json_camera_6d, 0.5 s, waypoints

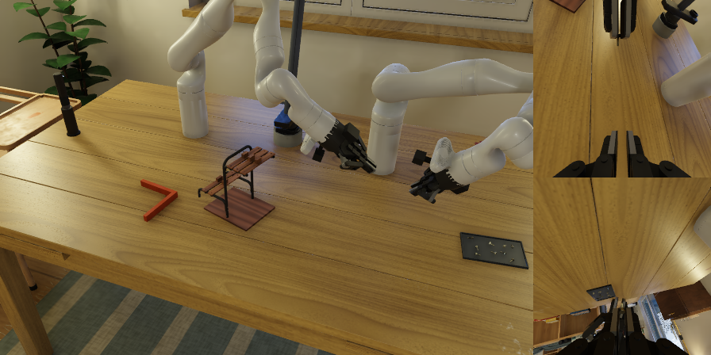R 257 -35 1196, 76 57 29, 30 -72 63, 6. L 388 25 1187, -36 30 88, 42 -80 44, 10. Camera 814, -1 -82 -57
{"right": {"position": [0.257, -0.035, 1.196], "rotation": [-0.569, 0.390, 0.724, 0.303, -0.719, 0.626], "gripper": 0.006}, "left": {"position": [0.388, 0.025, 1.187], "rotation": [-0.835, -0.526, -0.159, 0.417, -0.795, 0.440], "gripper": 0.010}}

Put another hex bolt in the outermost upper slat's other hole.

{"right": {"position": [0.194, -0.057, 1.188], "rotation": [-0.782, 0.623, 0.004, -0.273, -0.348, 0.897], "gripper": 0.000}, "left": {"position": [0.493, 0.076, 1.157], "rotation": [-0.870, -0.454, 0.190, 0.464, -0.630, 0.623], "gripper": 0.009}}
